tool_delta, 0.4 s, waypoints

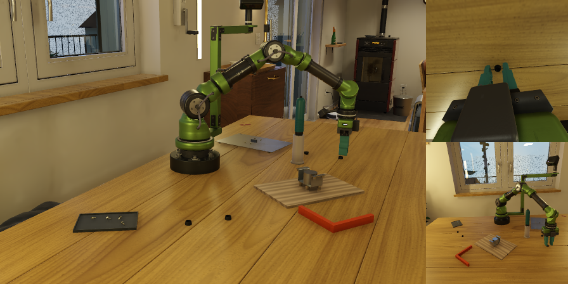R 473 453 1588, 0 100 0, -35 0 -94, 26. Camera 1244, 0 26 97, 100 -1 0

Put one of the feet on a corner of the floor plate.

R500500517499500500500
